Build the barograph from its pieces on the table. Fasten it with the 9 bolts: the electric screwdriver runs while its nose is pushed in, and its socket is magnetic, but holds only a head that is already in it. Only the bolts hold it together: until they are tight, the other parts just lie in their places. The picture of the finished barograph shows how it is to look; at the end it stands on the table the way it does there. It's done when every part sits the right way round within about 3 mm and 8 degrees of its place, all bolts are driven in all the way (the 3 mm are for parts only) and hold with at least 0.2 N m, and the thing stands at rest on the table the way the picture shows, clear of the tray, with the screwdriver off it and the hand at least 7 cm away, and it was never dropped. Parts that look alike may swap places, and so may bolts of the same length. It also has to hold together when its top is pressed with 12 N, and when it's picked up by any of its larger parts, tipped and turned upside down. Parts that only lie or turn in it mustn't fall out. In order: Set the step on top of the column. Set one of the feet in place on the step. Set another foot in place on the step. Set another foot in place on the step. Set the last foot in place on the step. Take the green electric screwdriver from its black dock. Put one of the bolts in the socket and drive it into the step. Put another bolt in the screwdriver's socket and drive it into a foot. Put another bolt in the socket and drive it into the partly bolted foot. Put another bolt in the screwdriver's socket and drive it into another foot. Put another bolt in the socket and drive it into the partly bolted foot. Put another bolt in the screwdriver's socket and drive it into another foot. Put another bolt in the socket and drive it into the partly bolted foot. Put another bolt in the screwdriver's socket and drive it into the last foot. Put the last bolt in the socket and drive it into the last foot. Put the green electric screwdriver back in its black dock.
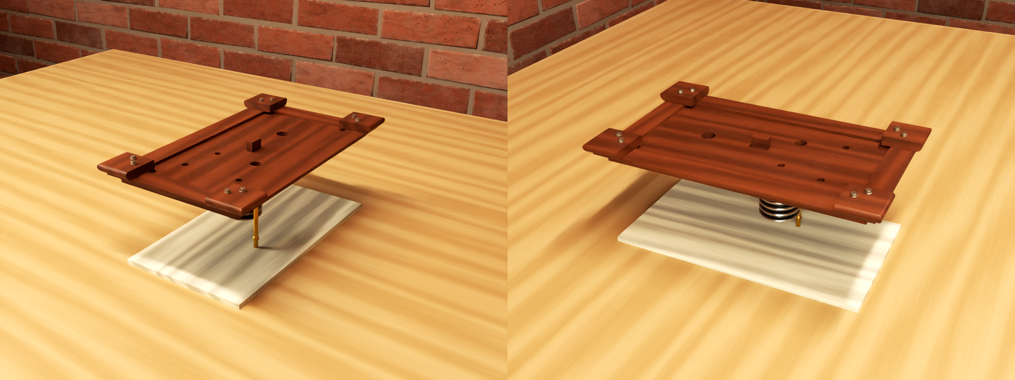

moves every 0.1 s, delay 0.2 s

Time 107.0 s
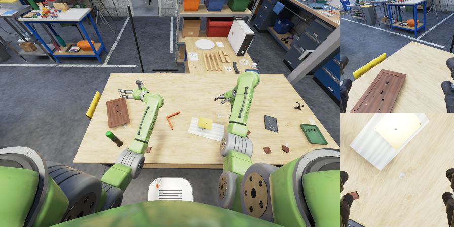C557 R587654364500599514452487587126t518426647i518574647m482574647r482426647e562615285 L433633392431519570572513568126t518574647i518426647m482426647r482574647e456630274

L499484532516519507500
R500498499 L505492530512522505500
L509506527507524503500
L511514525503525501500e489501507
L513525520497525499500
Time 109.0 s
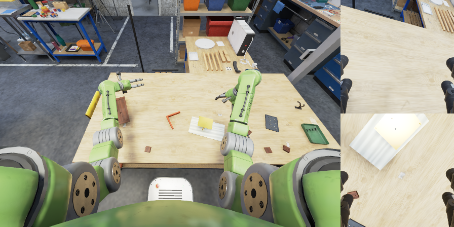C557 R587650363500599514452487587126t518426647i518574647m482574647r482426647e563613285 L426654414526565572594465498126t518574647i518426647m482426647r482574647e432616296

L465498480483488501500e490492510
Re500496500 L468492482486488502500
L470496481486488502500e492493509
Re500497501 L473490484489489502500
L478495484491490502500e494495507
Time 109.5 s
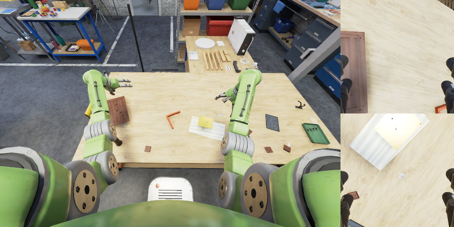C557 R588650363500599514452487587126t518426647i518574647m482574647r482426647e563614285 L406653404511584552591470529126t518574647i518426647m482426647r482574647e426611300

L481492488493492503500
L486497489494494502500
L490494493496496501500
L495497495497497501500
L498498497
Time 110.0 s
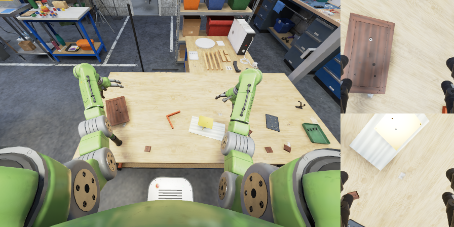C557 R588649363500599514452487587126t518426647i518574647m482574647r482426647e563613285 L394649397501592540586479547126t518574647i518426647m482426647r482574647e424607302

L500499498500500500500
hold
hold
hold
hold
hold
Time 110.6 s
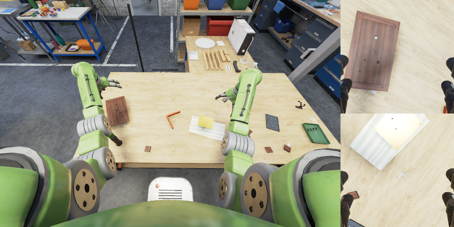C557 R588649363500599514452488587126t518426647i518574647m482574647r482426647e563613285 L394649396500592539585480548126t518574647i518426647m482426647r482574647e424607302

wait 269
B499504496
B497513489
B494525480
B492535473
B491544466
B490551460
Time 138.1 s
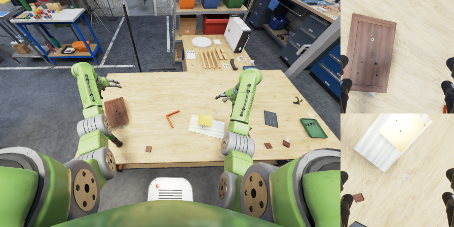C557 R586650363500599514452487587126t518426647i518574647m482574647r482426647e560613284 L392649396499592539585480548126t518574647i518426647m482426647r482574647e421607301

B489555456
B488557455
B489556455
B490554456
B490549460
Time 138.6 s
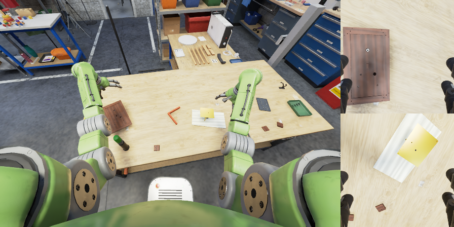C557 R588649364500599514452488587126t518426647i518574647m482574647r482426647e565613288 L394649397500592539585479548126t518574647i518426647m482426647r482574647e426606302

B491543466
B493534473
B495523481
B497512490
hold
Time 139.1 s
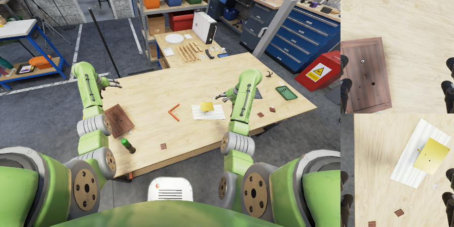C557 R589649364501599515451488587126t518426647i518574647m482574647r482426647e566613286 L395649397500592539585479548126t518574647i518426647m482426647r482574647e427606302

hold
hold
hold
hold
hold
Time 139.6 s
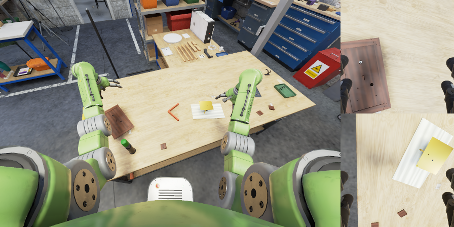C557 R587650363500599514452487587126t518426647i518574647m482574647r482426647e562613285 L393649396500592539585480548126t518574647i518426647m482426647r482574647e423606302

hold
hold
hold
hold
R501500499 L501500498
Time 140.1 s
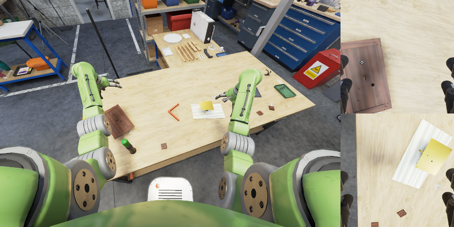C557 R588649363500599514452488587126t518426647i518574647m482574647r482426647e563613285 L394649396500592539585480548126t518574647i518426647m482426647r482574647e424606302

R500504498 L500504498
R499511498e500512501 L499511499e500511502
R499518499e500521502 L500518499e499520502
R500524500e501526503 L501524499e500526502
R501528500e500528502 L501527499e500528501
